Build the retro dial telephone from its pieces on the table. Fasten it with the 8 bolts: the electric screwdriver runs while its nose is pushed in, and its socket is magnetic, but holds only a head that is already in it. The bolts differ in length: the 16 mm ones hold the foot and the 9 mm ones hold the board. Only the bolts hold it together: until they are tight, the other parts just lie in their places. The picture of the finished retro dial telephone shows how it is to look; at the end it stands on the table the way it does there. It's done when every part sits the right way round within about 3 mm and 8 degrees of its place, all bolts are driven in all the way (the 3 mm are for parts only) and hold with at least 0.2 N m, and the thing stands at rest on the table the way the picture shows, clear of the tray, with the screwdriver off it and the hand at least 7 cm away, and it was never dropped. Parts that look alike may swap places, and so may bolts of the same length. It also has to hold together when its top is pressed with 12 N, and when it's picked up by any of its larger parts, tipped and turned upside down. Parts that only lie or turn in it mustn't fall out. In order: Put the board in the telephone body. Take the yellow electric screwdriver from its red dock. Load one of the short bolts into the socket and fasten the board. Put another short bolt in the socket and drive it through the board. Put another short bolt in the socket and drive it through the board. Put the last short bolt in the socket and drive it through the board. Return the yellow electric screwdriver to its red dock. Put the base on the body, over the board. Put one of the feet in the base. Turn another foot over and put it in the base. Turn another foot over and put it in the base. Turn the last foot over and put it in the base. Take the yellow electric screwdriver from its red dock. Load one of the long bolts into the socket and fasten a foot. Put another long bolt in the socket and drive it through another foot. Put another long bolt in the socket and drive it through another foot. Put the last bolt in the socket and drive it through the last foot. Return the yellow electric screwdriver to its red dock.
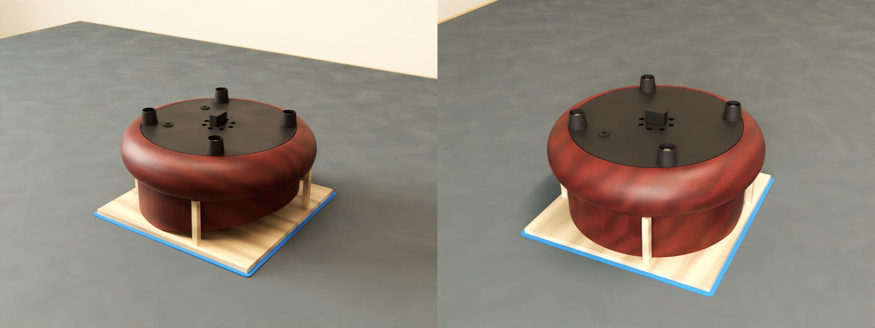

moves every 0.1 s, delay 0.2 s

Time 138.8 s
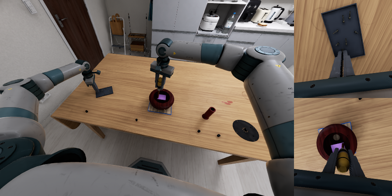C550 R523623372499600500415499552029e595549326 L391666401500600500526500403004e371579319

hold
hold
hold
hold
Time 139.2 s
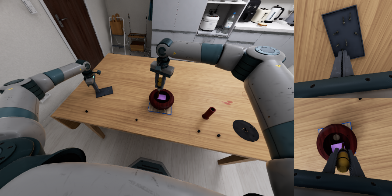C550 R523623372499600500415499552029e595549326 L391666401500600500526500403002e371579319

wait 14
R501498499
R501497499
R501497500
R501498500
R499498500
R499499499
R499499498
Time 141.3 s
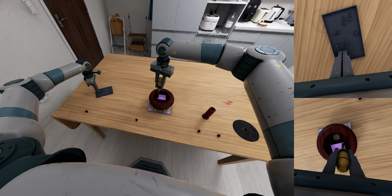C550 R523623372500600500414500552029e595548326 L391666400500600500526500403002e371579319

R499499497
R501499496
R502500496
R503500497
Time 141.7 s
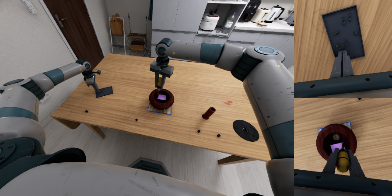C550 R522623372500600500415500552029e595549326 L391666400500600500526500403002e371579319

R503500498
R503499500
R502499501
R501499501
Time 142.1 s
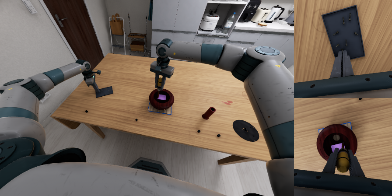C550 R523623371500600500415500552029e596549326 L391666400500600500526500403002e371579319

R499500501
R498500500
R498500499
R499499497
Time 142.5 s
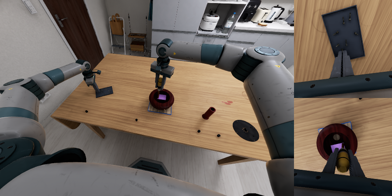C550 R523624372500600500414500552029e595549326 L391666400500600500526500403002e371579319

R500499496
R501499496
R502500496
R503500497
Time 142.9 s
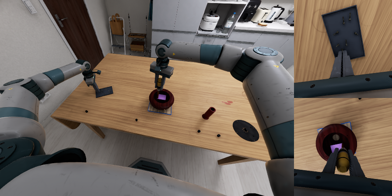C550 R522624371500600500415500552029e595549326 L391666400500600500526500403002e371579319

R503500498
R503500499
R503500500
R502500500
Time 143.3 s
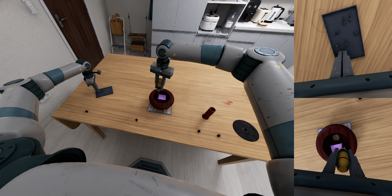C550 R523624371499600501414499552029e596550326 L391666400500600500526500403002e371579319

R500500499
hold
hold
hold
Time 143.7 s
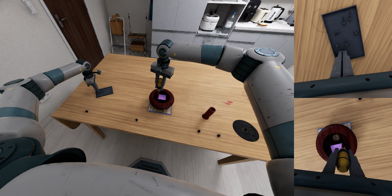C550 R523624371499600500415499552029e596550326 L391666401500600500526500403002e371579319

hold
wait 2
Re498519501
Le502501502
hold
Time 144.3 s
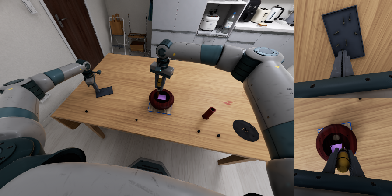C550 R523624371499600500414499552029e595550326 L391666401500600500526500403002e371579319

hold
hold
R501499499
hold
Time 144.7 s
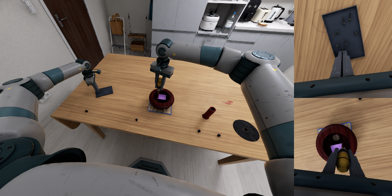C550 R523624371499600500415499552029e596553326 L391665401500600500526500403002e370578319

R502499500
R501499500
hold
R500499499
hold
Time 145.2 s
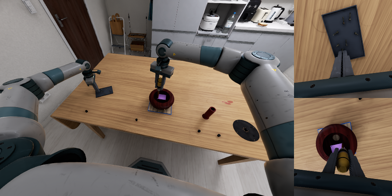C550 R523624372499600499414499552029e595553326 L391665401500600500526500403002e370578319

R500499498
R501499497
R502499497
R503499498
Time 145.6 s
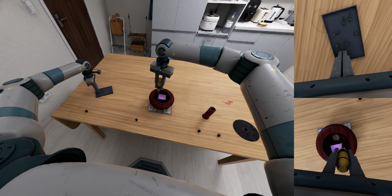C550 R522624372500600500415500552029e595552326 L391665401500600500526500403002e370578319

hold
R503500500
R502499500
R501499501
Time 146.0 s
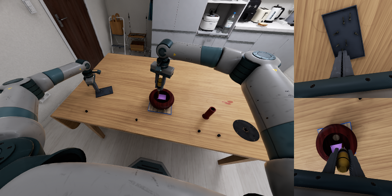C550 R523624371499600500414499552029e596553326 L391665401500600500526500403002e370578319

hold
R501500499
hold
R501500498
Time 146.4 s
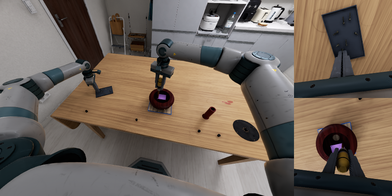C550 R523624372499600499414499552029e595553326 L391665401500600500526500403002e370578319

hold
hold
hold
hold
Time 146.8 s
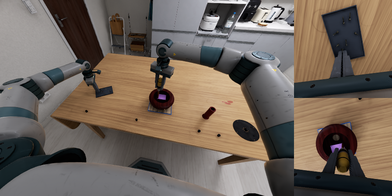C550 R523624372499600500415499552029e596553326 L391665401500600500526500403002e371578319

Re496510501
hold
hold
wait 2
R501501499
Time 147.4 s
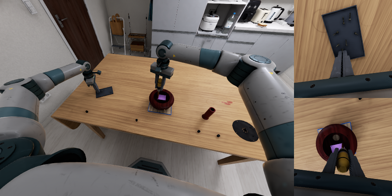C550 R523625372499600500415499552029e596556326 L391667401500600500526500403002e371579319

R501502499
R501504499
hold
R501504499
hold
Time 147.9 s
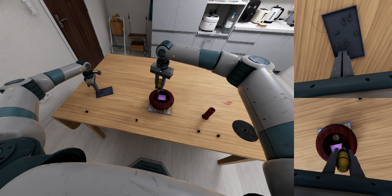C550 R523626372499600500415499552029e596557326 L391667401500600500526500403002e371579320

R501504499
hold
hold
R501504499
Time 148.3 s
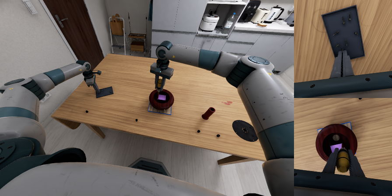C550 R523626372499600500415499552029e595557326 L391667401500600500526500403002e371579320

hold
R501504499
R501504499
hold
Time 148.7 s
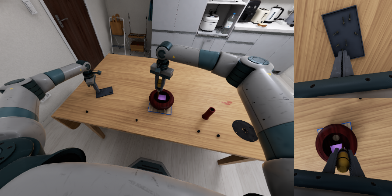C550 R523626372499600500414499552029e595557326 L391667401500600500526500403002e371579320

R501504499
R502504499
R502505499
hold
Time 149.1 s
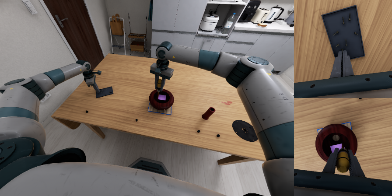C550 R523627372499600500414499552029e595557326 L391667401500600500526500403002e371579320

R501504499
hold
R501504499
hold
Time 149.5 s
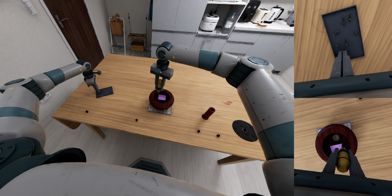C550 R523627372499600500414499552029e595558326 L391667401500600500526500403002e371579320

R501505499
hold
hold
hold
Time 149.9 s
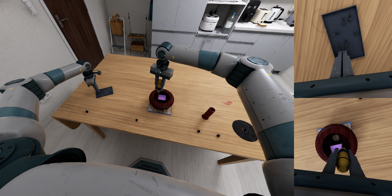C550 R523627372499600500414499552029e595558326 L391667401500600500526500403002e371579320

hold
hold
hold
hold
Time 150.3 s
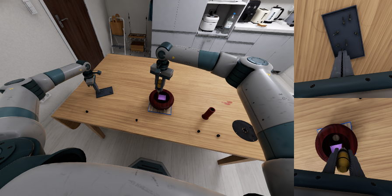C550 R523627372499600500414499552029e595558326 L391667401500600500526500403002e371579320

R502505499
hold
hold
hold
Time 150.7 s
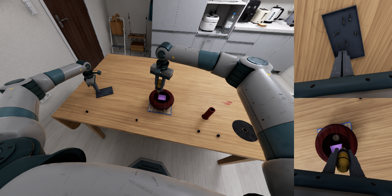C550 R523627372499600500414499552029e595558326 L391667401500600500526500403002e371579320

hold
hold
hold
R501504499
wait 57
R501502499 L501495499
R502499499 L502491499
R502492499 L506484497500500498500
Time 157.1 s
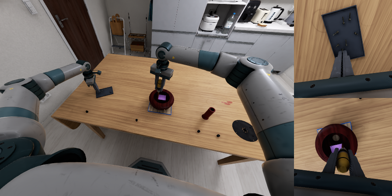C550 R523627372499600500414499552029e595558326 L391667401500600500526500403002e371579320

R502485498 L513480493500501495500
R501475499 L527478485499503490500
R500463498 L540479477497505485500
R494456496 L552480471497507481500
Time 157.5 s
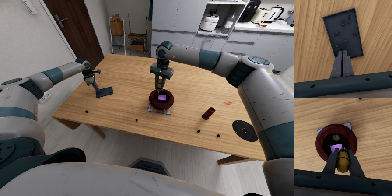C551 R523625371499600500415499552029e596556326 L393662400503600500525499403002e369577317

R488455492 L558482468496508478500
R479457485 L562482468497508476500
R470460478 L563483468497508475500
R463463472 L564482468498507475500
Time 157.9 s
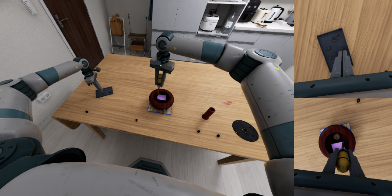C550 R521613371499600500415500552029e594548327 L409657392522597497518493402002e365577314

R459465468 L564482466498507475500
R457466467 L564480466498507475500
R457467467 L563480466499507475500
R458468468 L563480467499507475500
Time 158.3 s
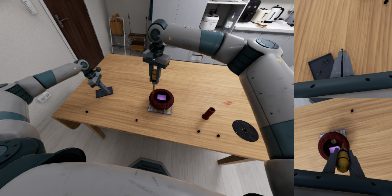C550 R509601362500600500414500552029e586541328 L429651382546588492507487401002e362579309

R460470469 L563481467500506475500e499514492
R468475475 L563480467501506474500
R477482481 L563480467501505474500
R487489489 L562479467501505474500
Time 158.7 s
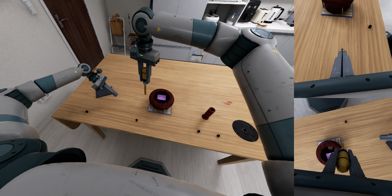C550 R496592353500600500414500552029e576535329 L448645372567573487496487401002e362583306

R494494494 L562479467501505474500
L561479467502504475500
L560478468502504475500
L558478469502503475500
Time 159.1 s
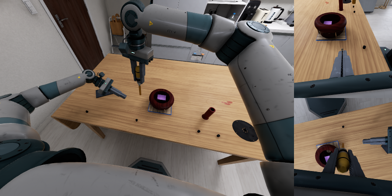C550 R491588349500600500414500552029e573533329 L467639362583553484487490401002e363590304

L553480471502503477500e515533495
L544483476502502481500
L532487482502501486500
L519492489501500491500
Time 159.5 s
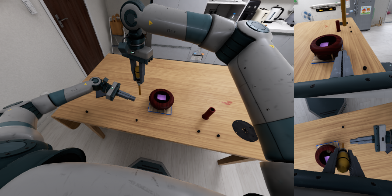C550 R491588349499600500414500552029e573533329 L485633353594530482482497402002e367600302

hold
L504498497
hold
hold
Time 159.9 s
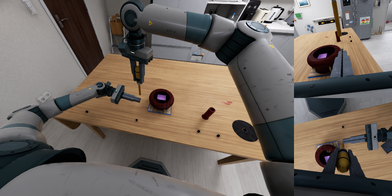C550 R491588349499600500414500552029e573533329 L491631350596521482481500402002e368604301

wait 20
R501500498
R501503498
R502508498
R502515499
